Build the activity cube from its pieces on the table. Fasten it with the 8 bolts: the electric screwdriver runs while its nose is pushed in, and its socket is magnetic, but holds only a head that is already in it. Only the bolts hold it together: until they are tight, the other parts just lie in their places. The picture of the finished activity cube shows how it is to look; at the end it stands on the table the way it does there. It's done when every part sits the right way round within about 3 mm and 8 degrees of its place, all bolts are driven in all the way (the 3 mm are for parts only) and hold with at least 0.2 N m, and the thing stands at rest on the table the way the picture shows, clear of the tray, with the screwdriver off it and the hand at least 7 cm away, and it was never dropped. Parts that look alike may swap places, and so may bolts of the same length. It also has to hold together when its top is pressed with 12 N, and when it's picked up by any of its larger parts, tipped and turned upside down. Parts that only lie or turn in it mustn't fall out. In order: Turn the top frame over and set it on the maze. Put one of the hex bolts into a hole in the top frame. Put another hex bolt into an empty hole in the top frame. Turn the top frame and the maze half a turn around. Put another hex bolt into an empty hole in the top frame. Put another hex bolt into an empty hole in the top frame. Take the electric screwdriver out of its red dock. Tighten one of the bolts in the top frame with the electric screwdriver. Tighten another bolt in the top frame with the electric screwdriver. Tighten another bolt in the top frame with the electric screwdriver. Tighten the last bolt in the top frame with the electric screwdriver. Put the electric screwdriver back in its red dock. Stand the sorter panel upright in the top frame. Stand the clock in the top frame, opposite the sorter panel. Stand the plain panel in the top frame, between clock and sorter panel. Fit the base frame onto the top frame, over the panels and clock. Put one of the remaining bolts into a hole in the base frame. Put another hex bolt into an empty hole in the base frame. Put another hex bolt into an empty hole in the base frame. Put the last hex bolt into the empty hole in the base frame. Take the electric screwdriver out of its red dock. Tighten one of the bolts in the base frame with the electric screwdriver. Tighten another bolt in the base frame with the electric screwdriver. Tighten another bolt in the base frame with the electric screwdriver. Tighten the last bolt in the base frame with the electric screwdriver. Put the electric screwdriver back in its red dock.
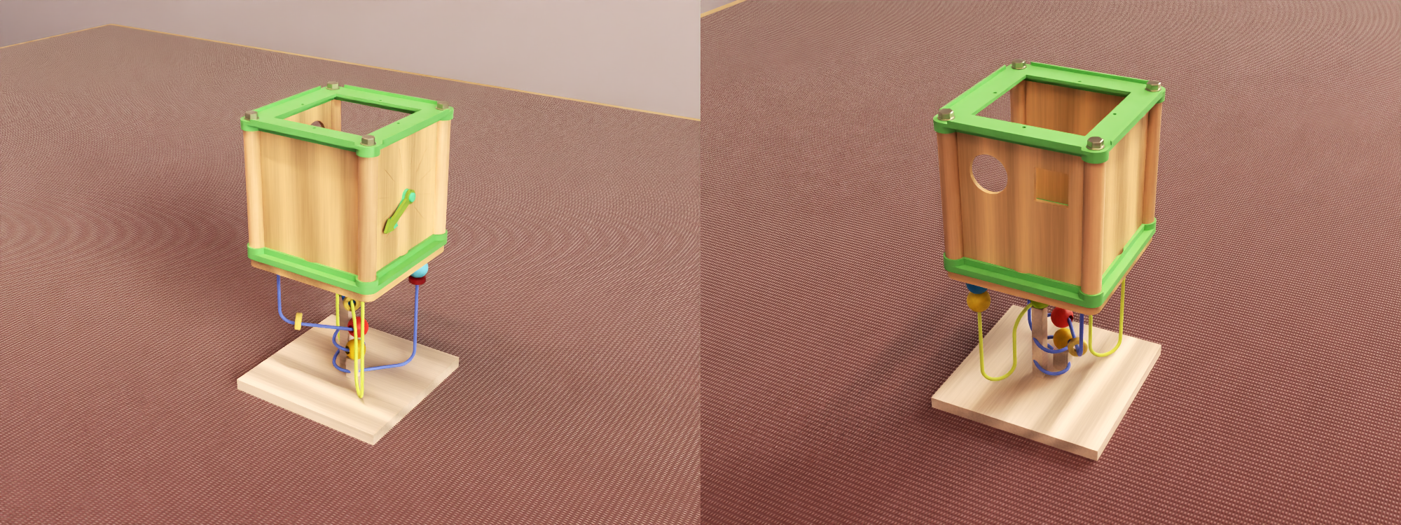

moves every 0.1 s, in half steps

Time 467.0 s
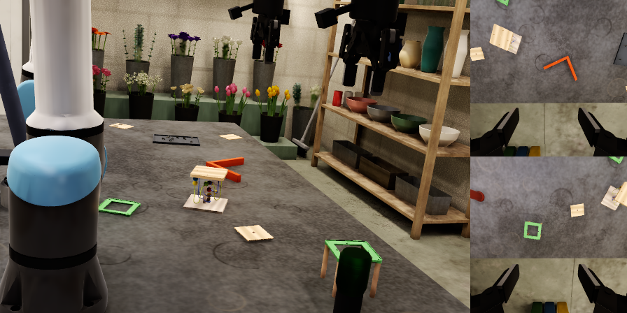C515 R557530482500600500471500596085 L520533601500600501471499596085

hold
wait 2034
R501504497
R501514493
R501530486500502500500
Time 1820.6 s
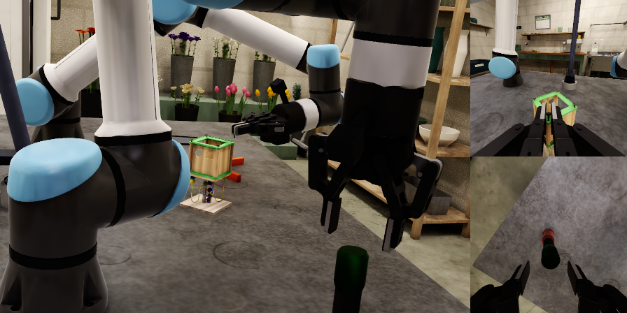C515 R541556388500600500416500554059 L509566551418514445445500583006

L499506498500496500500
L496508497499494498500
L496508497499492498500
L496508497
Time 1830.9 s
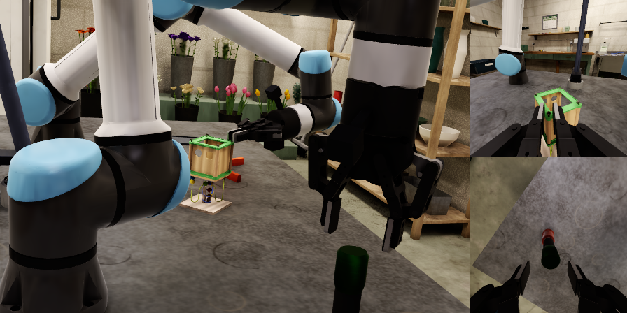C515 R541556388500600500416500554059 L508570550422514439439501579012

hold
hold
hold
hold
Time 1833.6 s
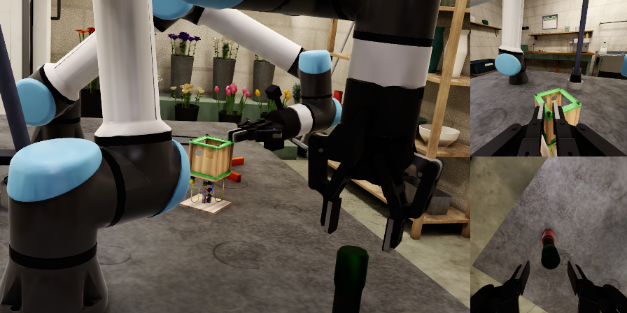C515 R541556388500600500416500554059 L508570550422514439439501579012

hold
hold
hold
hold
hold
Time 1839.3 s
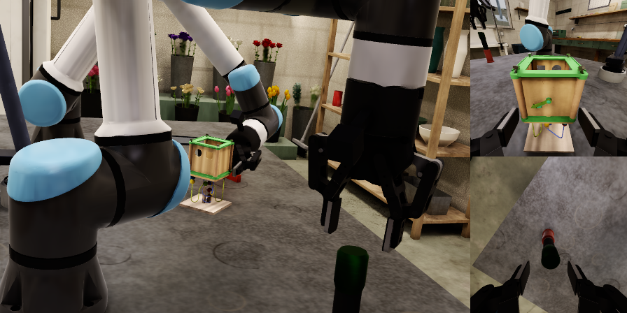C515 R541556388500600500416500554059 L498590551457526413410499544085

L492504481
L494502489
hold
hold
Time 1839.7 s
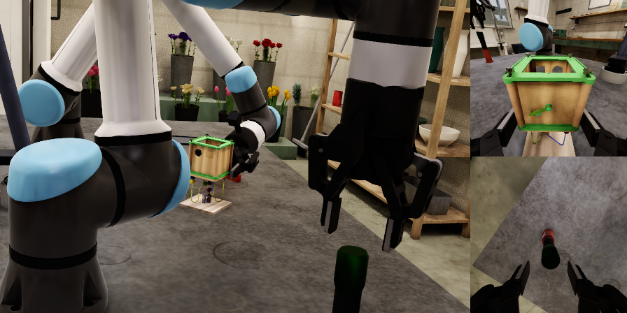C515 R541556388500600500416500554059 L497591549457526413410499544085

L500500500500500500460
L500500500500500500460
L500500500500500500460
L500500500499500498490
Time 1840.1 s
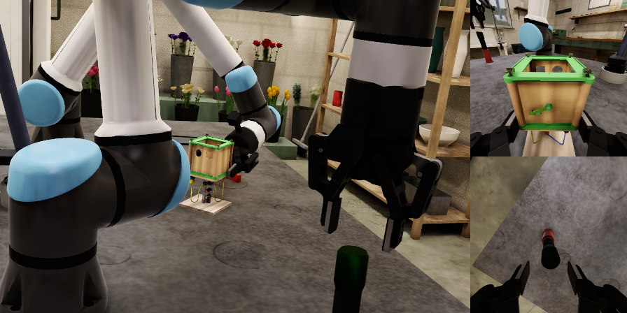C515 R541556388500600500416500554059 L497591549457526413410499544074

L499500498499500498490
L501500497500500500490
hold
L500500500
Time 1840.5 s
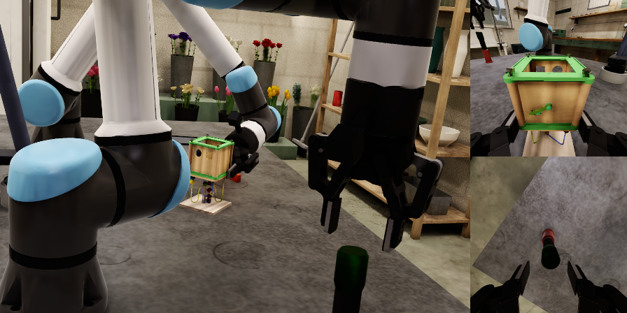C515 R541556388500600500416500554059 L497591548457526414410500544074

hold
hold
hold
hold
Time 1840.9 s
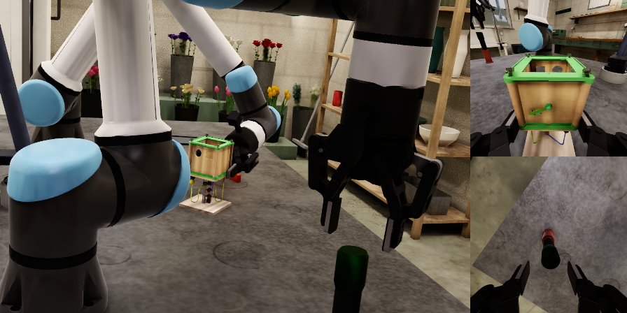C515 R541556388500600500416500554059 L497591549457526413410500544074

hold
hold
hold
hold
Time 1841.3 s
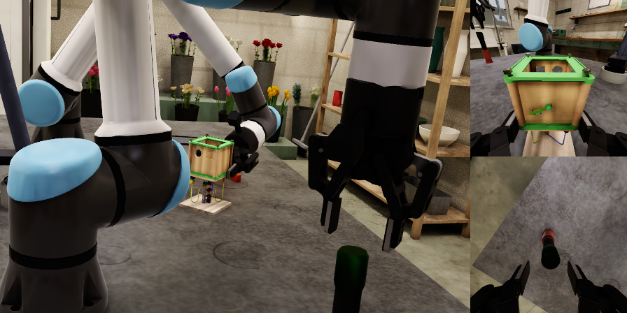C515 R541556388500600500416500554059 L497591549457526413410500544074

hold
hold
hold
hold
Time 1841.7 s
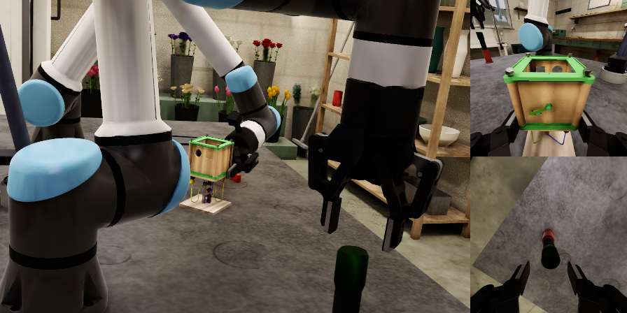C515 R541556388500600500416500554059 L497591549457526413410500544074

hold
hold
hold
hold
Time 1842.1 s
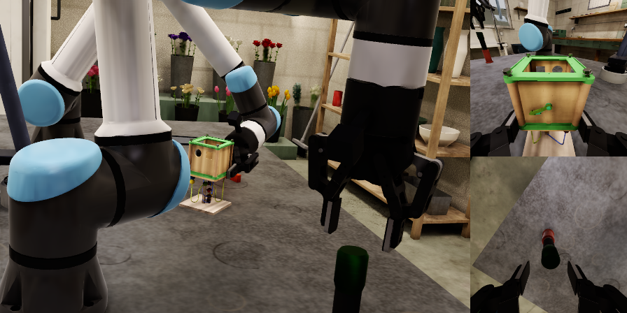C515 R541556388500600500416500554059 L497591549457526413410500544074

hold
hold
hold
hold
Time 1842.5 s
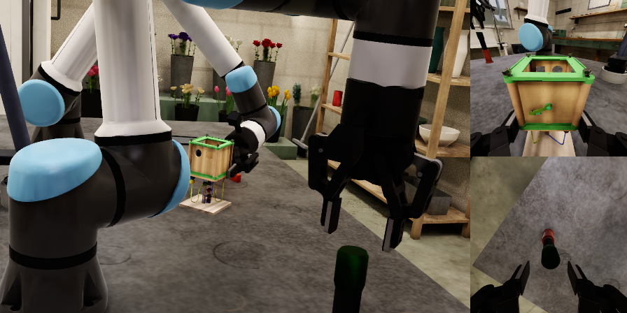C515 R541556388500600500416500554059 L497591549457526413410500544074

hold
hold
hold
hold
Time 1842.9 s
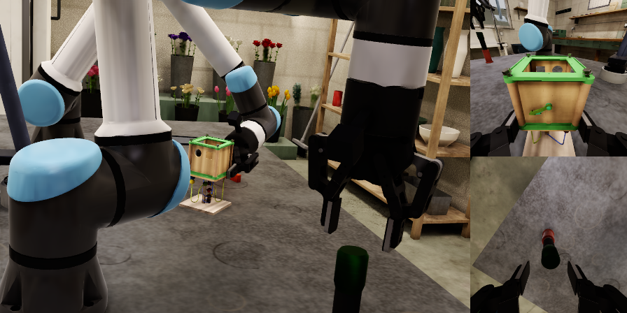C515 R541556388500600500416500554059 L497591549457526413410500544074

hold
hold
hold
hold
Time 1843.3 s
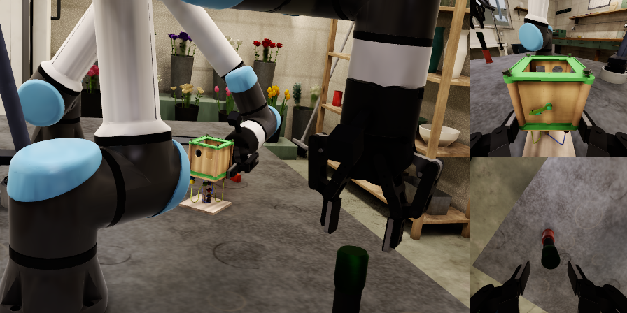C515 R541556388500600500416500554059 L497591549457526413410500544074

hold
hold
hold
hold
hold
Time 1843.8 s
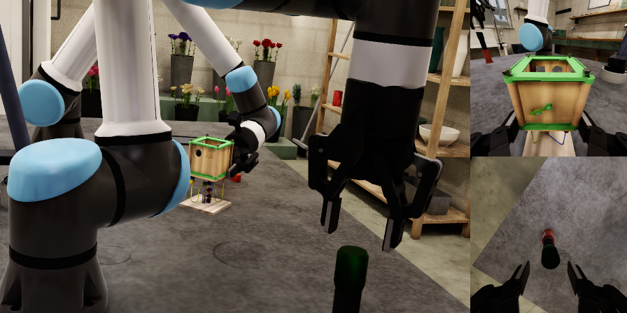C515 R541556388500600500416500554059 L497591549457526413410500544074

hold
hold
hold
hold
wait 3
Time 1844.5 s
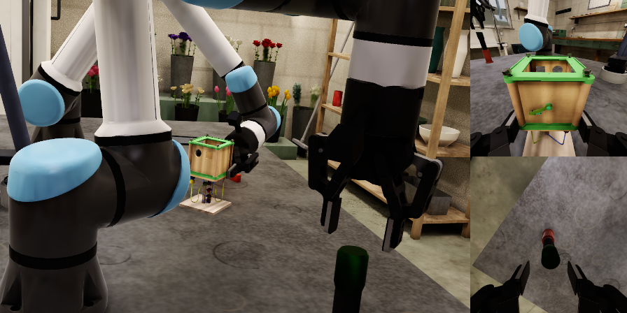C515 R541556388500600500416500554059 L497591549457526413410500544074

hold
hold
hold
hold
hold
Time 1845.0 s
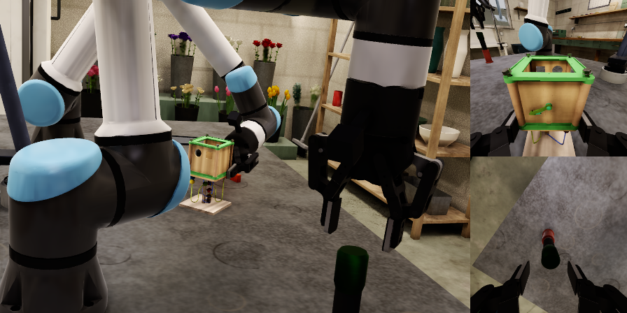C515 R541556388500600500416500554059 L497591549457526413410500544074

hold
hold
hold
hold
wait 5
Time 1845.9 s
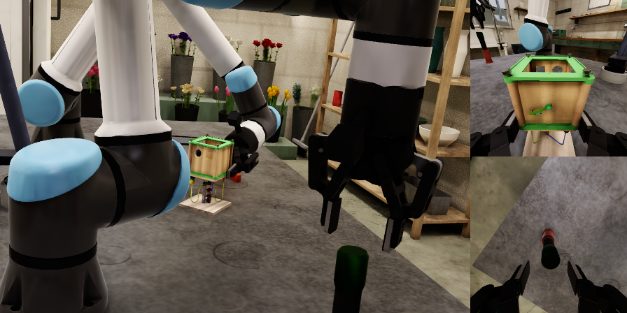C515 R541556388500600500416500554059 L497591549457526413410500544074

hold
hold
hold
hold
hold
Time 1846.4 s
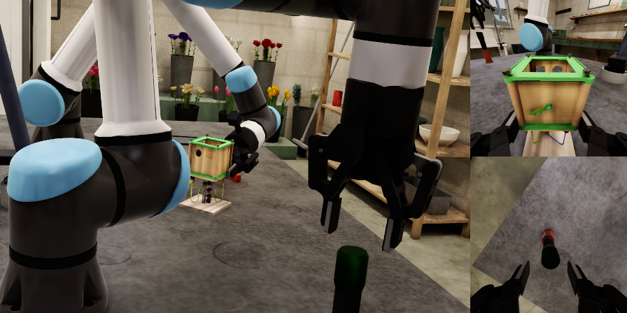C515 R541556388500600500416500554059 L497591549457526413410500544074

hold
hold
hold
hold
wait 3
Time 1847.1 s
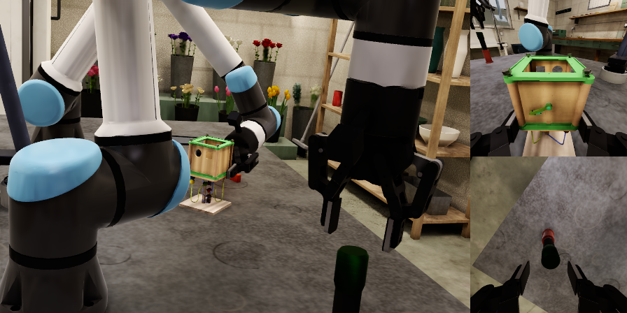C515 R541556388500600500416500554059 L497591549457526413410500544074

hold
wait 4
R500502500
R498506501500500500503
R499514503500500500503
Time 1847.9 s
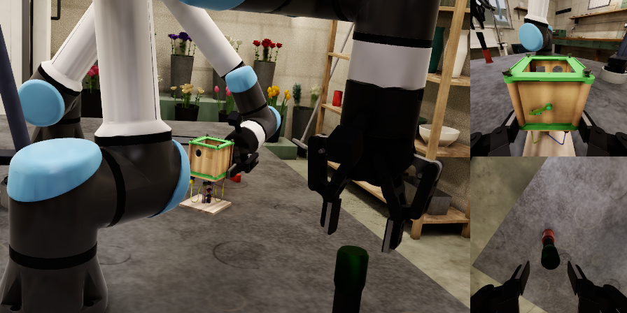C515 R541556388500600500416500554059 L497591549457526413410500544074

R497522504500500500495
R498532505
R500538504500500500489
R501538502
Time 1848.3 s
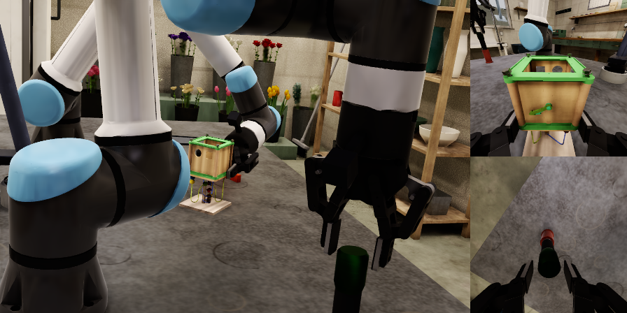C515 R541563389500600500416499554050 L497591549457526413410500544074

R500534500
R498528501
R498520501
R499510498
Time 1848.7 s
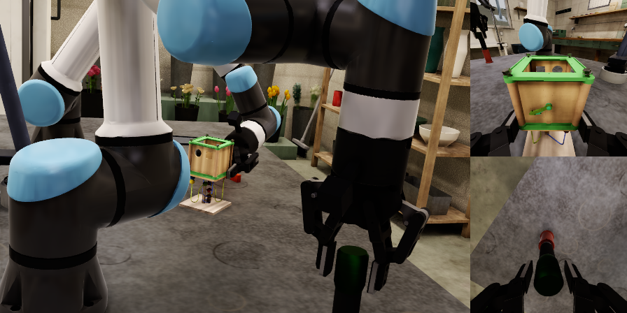C515 R541569389500600500416500554050 L497591549457526413410500544074

R499504498500500500503
R500500500500500500503
R500500500500500500460
R500500500500500500460
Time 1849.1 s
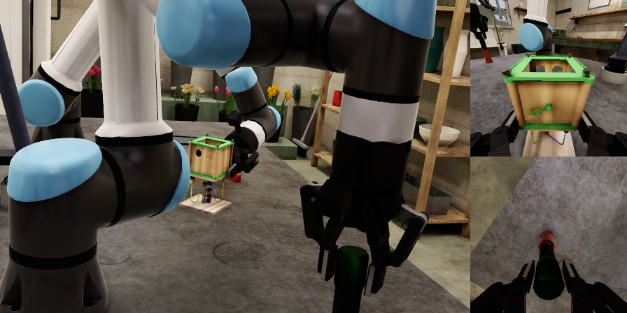C515 R541569389500600500416500554035 L497591549457526413410500544074

R500500500500500500490
R498500501500500500490
R498500501500500500490
hold
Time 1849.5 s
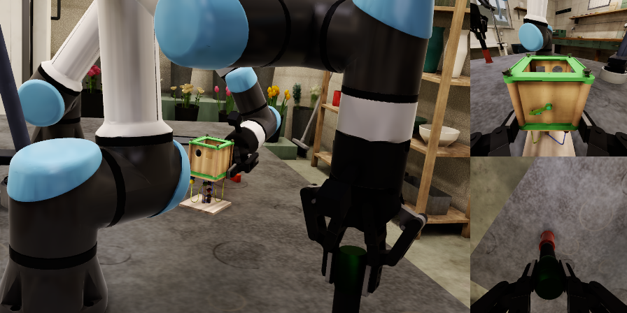C515 R541569389500600500416500554035 L497591549457526413410500544074

hold
R500500500
hold
hold
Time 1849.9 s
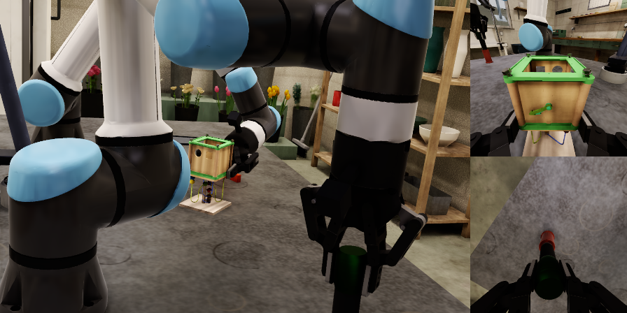C515 R541569389500600500416500554035 L497591549457526413410500544074

hold
hold
hold
hold
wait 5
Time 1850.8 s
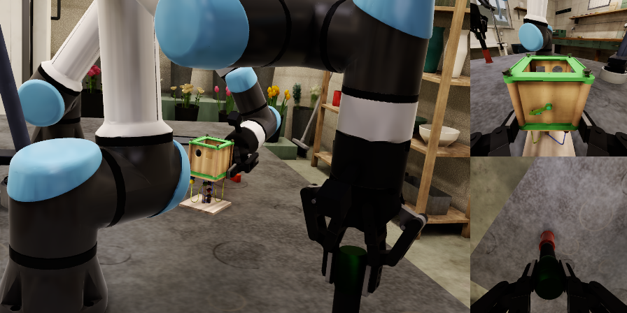C515 R541569389500600500416500554035 L497591549457526413410500544074

hold
hold
hold
hold
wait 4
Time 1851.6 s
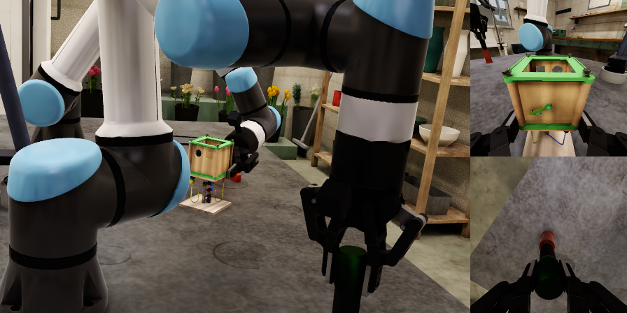C515 R541569389500600500416500554035 L497591549457526413410500544074

hold
hold
hold
hold
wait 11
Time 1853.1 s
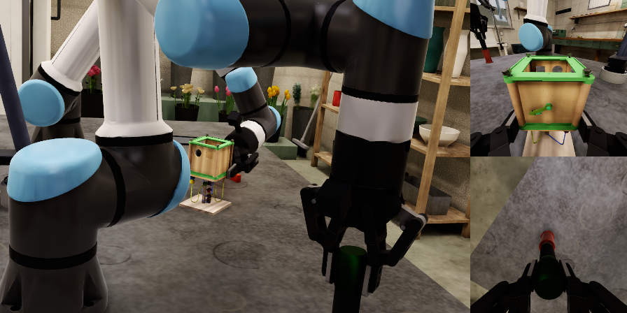C515 R541569389500600500416500554035 L497591549457526413410500544074

hold
hold
hold
hold
hold
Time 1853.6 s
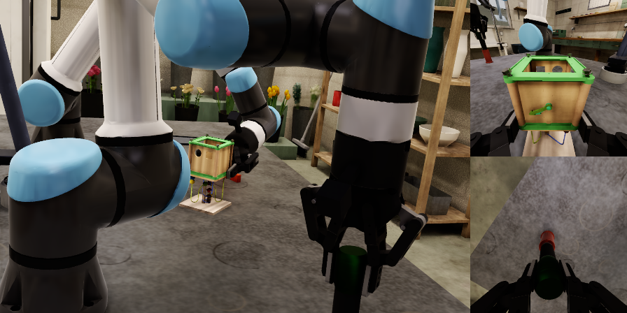C515 R541569389500600500416500554035 L497591549457526413410500544074

hold
hold
hold
hold
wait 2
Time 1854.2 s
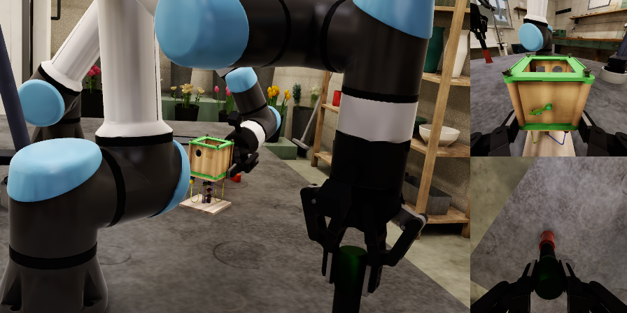C515 R541569389500600500416500554035 L497591549457526413410500544074

hold
hold
hold
hold
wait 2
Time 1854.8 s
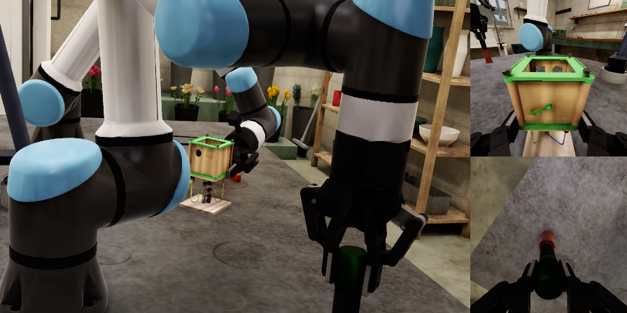C515 R541569389500600500416500554035 L497591549457526413410500544074

hold
hold
hold
hold
hold
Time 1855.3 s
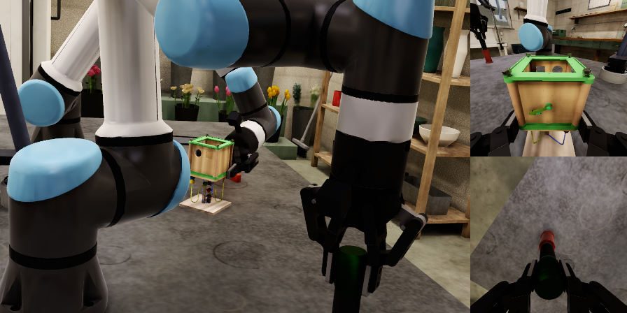C515 R541569389500600500416500554035 L497591549457526413410500544074

hold
hold
hold
hold
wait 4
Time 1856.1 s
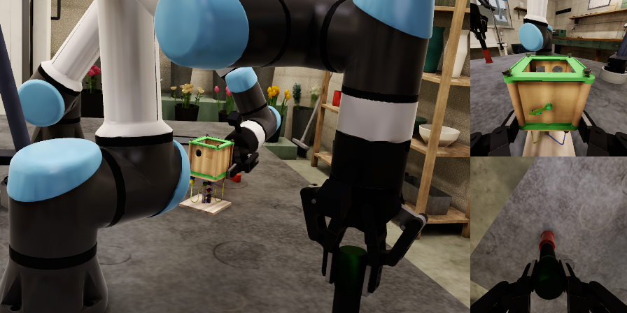C515 R541569389500600500416500554035 L497591549457526413410500544074

hold
hold
hold
hold
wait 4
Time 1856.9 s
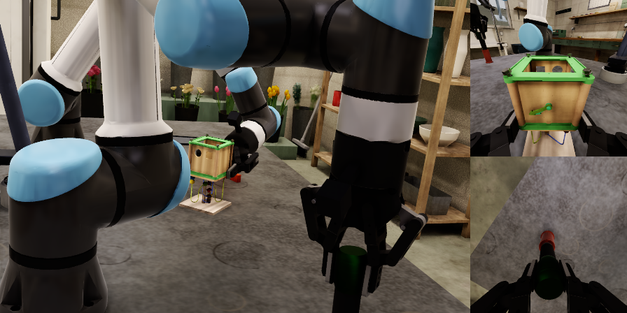C515 R541569389500600500416500554035 L497591549457526413410500544074

hold
hold
hold
hold
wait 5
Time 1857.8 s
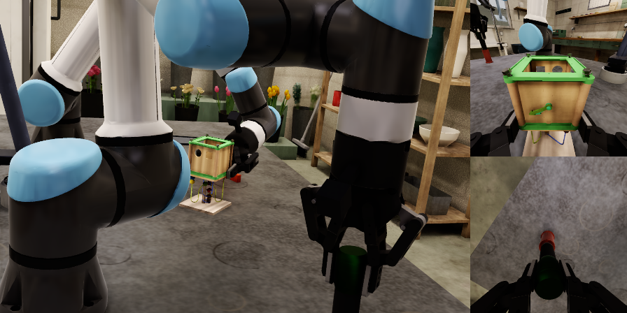C515 R541569389500600500416500554035 L497591549457526413410500544074

hold
hold
hold
hold
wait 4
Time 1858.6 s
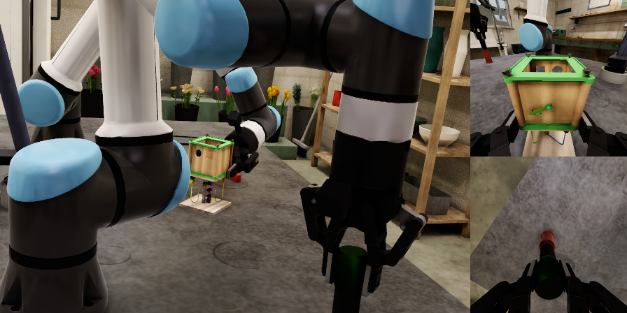C515 R541569389500600500416500554035 L497591549457526413410500544074

hold
hold
hold
hold
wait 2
